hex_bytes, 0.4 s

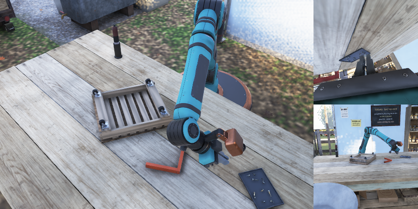R 231 815 585, 70 71 3, 8 -12 99, 6. Base. Camera 889, -1 68 73, 100 1 0

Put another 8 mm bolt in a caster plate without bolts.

AFDA1F5228E99489FBF79800800800
